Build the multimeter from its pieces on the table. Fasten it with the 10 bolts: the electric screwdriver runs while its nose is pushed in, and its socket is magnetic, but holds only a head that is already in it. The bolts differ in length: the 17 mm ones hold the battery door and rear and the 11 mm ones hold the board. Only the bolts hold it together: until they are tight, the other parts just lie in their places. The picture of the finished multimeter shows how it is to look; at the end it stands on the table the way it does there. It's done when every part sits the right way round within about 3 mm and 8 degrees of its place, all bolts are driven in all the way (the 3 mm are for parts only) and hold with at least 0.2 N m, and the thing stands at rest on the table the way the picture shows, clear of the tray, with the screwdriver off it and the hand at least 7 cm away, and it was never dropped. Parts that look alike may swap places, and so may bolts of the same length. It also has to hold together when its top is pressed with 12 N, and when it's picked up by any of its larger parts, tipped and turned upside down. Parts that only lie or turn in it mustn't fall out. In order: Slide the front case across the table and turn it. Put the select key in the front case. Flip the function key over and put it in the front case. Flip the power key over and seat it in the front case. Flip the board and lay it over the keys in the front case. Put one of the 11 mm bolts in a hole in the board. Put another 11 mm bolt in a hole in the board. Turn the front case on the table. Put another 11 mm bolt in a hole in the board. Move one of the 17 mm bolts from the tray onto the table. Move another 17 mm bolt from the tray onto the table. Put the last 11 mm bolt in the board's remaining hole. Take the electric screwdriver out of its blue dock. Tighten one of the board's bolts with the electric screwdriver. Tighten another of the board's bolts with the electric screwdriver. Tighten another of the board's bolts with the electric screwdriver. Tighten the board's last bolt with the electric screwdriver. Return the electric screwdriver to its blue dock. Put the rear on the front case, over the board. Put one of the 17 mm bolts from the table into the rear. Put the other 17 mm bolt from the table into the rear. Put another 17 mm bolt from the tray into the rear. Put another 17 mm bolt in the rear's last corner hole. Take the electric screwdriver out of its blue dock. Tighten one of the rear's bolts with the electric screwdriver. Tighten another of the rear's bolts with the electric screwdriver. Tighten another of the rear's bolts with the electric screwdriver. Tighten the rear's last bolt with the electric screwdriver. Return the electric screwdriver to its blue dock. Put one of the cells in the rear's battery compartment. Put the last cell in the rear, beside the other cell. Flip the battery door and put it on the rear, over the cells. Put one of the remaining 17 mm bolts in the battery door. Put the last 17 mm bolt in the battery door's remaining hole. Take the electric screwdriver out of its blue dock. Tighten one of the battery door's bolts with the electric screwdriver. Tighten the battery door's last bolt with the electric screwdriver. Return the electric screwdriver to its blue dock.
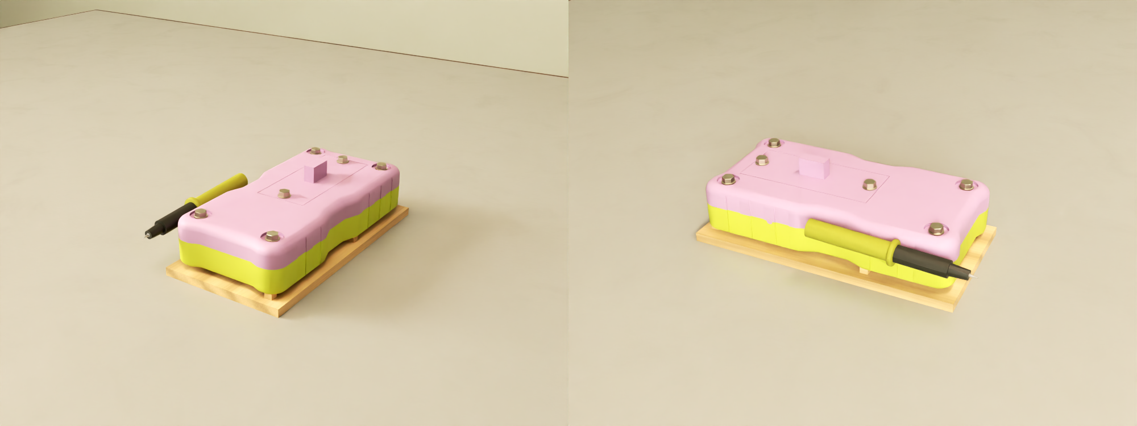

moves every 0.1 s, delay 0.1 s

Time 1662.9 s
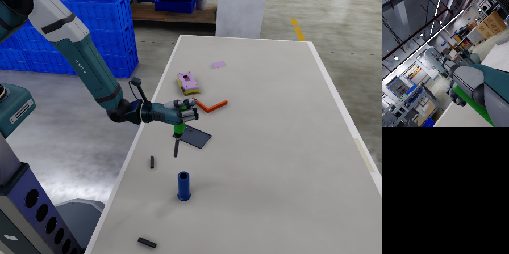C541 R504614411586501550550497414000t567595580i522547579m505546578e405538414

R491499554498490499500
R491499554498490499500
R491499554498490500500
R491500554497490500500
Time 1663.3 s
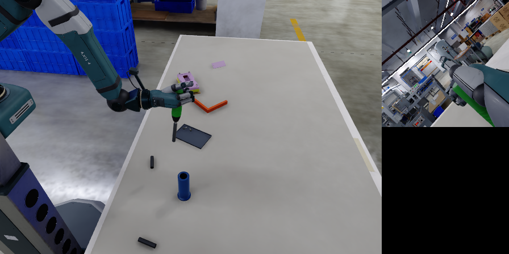C541 R500614432579501561561494421000t567595580i522547579m505546578e405537423

R491500554497490499500m500500494
R491500554498490499500
R491500555498490499500
R491499554498490499500
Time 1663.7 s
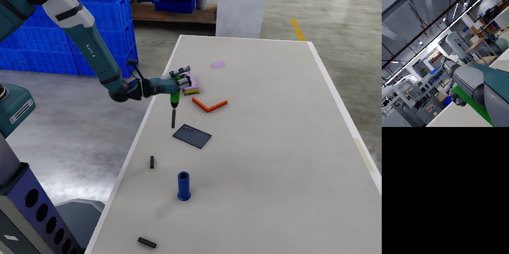C541 R496614454570502571571491430000t567595580i522547579m505546578e405538432

R490499554498490499500
R490499554498490499500m500500493
R491499554498491499500
R491499553498491499500i500499494
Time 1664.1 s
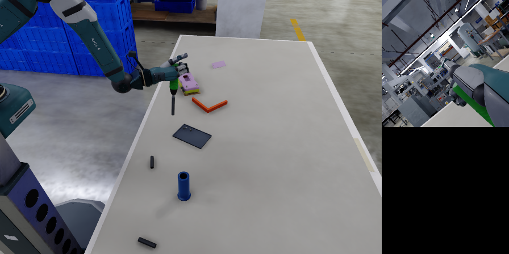C541 R492614477560502580580488441000t567595580i522547579m505545578e404539441

R491499554498491499500
R490499552498491499500
R490499549498492498500m501500493
R492500537499494499500
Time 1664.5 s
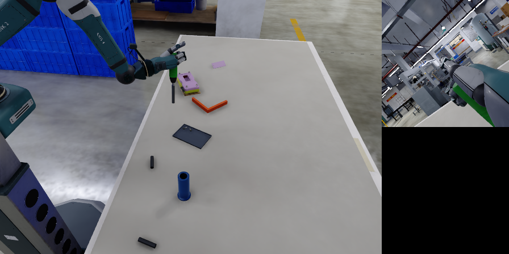C541 R489614499549503587586485452000t567595580i522546579m505545577e402541450

R496500519499497500500i500499494
Rm500500493
hold
Ri500499493
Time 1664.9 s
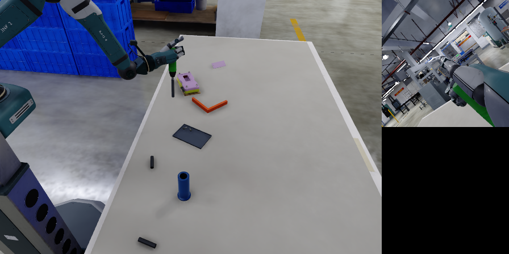C541 R487614508544503590589484457000t567595580i522546579m505545577e401543454

hold
Rm500500493 B505500500
B515500500
R500500501499500500500 B529500500
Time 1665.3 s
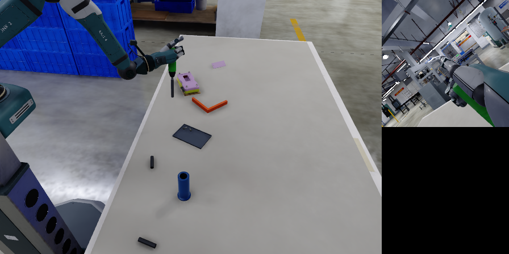C541 R487614508544503590589484457000t567595580i522545579m505544577e401542455

B542500500
R500500502 B552500500
B560500499
B565500499
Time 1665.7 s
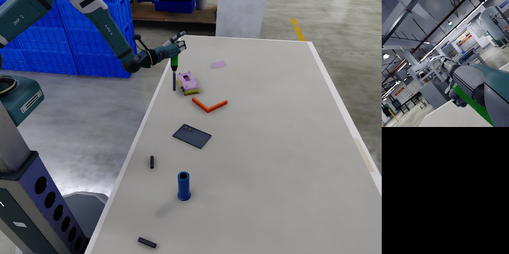C541 R489614521544503590589484457000t567595580i522545578m505544577e403542470

B566500499
B562500500
B557500500
B548500500
